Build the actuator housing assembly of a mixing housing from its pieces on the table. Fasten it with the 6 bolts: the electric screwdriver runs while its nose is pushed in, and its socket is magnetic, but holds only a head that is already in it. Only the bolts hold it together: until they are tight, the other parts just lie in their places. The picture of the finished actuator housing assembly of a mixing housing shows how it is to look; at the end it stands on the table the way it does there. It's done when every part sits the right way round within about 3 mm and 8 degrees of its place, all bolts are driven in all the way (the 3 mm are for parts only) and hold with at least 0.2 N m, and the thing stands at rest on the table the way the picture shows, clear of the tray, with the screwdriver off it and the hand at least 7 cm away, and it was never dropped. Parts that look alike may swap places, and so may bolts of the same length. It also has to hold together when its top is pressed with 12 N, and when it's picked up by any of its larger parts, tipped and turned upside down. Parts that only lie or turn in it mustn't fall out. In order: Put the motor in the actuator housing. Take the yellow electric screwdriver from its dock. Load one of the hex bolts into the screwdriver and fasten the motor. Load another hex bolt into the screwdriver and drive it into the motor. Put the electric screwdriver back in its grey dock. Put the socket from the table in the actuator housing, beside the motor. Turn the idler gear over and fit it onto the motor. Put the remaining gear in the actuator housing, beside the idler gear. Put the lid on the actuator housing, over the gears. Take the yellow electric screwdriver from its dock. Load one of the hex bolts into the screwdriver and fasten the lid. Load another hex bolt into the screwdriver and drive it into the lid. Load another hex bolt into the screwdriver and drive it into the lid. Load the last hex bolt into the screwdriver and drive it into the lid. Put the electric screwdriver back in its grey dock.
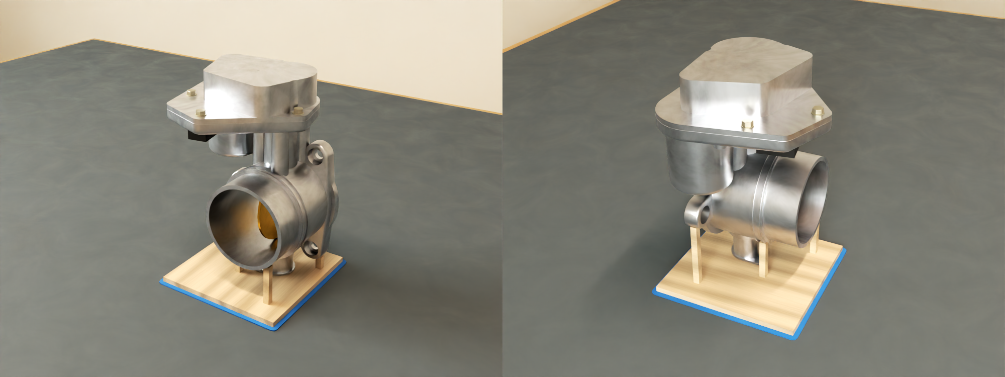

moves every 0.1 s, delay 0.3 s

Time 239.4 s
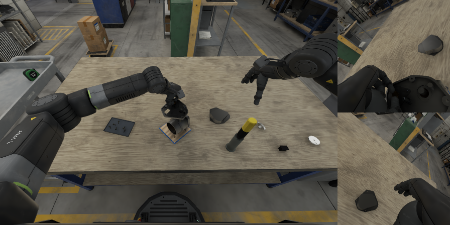C551 R576582350500600500500500600096t515488623i521606624m504606625r487607622l472604602e628554269 L504617366501600500440500420002t518466606i518443609m506455563r490456555l479458551e418570311 E500550

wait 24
Lt501492496
hold
hold
hold
hold
hold
hold
hold
hold
hold
hold
hold
hold
hold
hold
hold
Lt500491496i502510494
hold
hold
hold
hold
hold
hold
hold
hold
hold
hold
hold
hold
hold
hold
Lt500492496
hold
hold
hold
hold
hold
hold
hold
hold
hold
hold
hold
hold
hold
L499500499500498500500
L498500499500496500500
L498500498500495500500
L498500498500495500500
hold
L499500498500498501500
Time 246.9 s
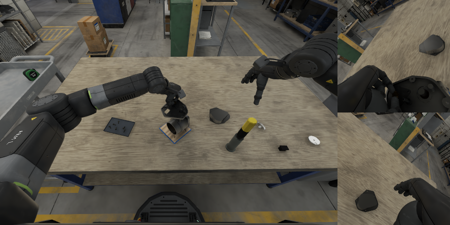C551 R576582350500600500500500600096t515488623i521606624m504606625r487607622l472604602e628554269 L504617366501600500443500418002t518466606i518443609m506455563r490456556l479458551e418570311 E500550

hold
Lt501492496
hold
hold
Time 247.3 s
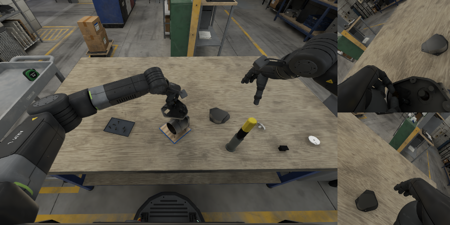C551 R576582349500600500500500600096t515488623i521606624m504606625r487607622l472604602e628554269 L503617366500600500446500416002t517466606i518443608m506455563r490456555l479458551e418570311 E500550

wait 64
Lt502492496
Lt502492497
hold
hold
hold
hold
hold
hold
hold
hold
hold
hold
hold
hold
hold
hold
hold
hold
hold
hold
hold
hold
hold
hold
hold
hold
hold
hold
hold
hold
hold
hold
hold
hold
hold
hold
hold
hold
hold
hold
Lt501494498i501507497
Lt500499499i500502499
Lt500501500i500499500
L498500499t500502500i500498500
Lt500503500i500497500
Lt500503500i499497500
Lt500505501i499494500m500501503r500501502l500501502
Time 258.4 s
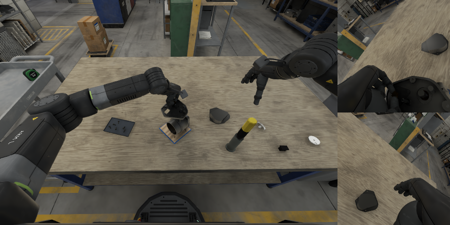C551 R576582349500600500500500600096t515488623i521606624m504606625r487607622l472604602e628554269 L503617365500600500446500416003t517466606i518442609m506455563r490456555l479458551e418570311 E500550

Lt500502500i499495499m500501507r500503506l500501504
Lt500501500i500497499m500502507r500503506l500502505
Lm500500506r500502506l500502505
Lm500500505r500500505l500501504
